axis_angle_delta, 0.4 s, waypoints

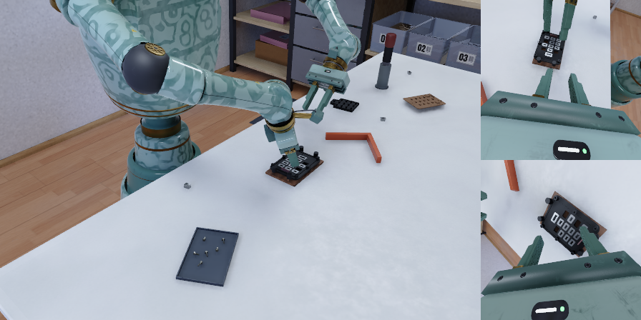R 466 50 825, -6 48 -87, 71 -60 -38, 72. L 421 208 869, 6 -78 -62, -100 -6 -2, 32. Base. Camera 1016 -773 1446, -55 62 -55, 75 66 0

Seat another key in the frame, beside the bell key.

right position: 0.9 -0.7 0.0; rotation: 0.72 -0.37 0.59 25.7
left position: 0.6 -7.7 -2.8; rotation: -0.99 -0.06 0.15 21.4
base: 0.0 0.0 0.0
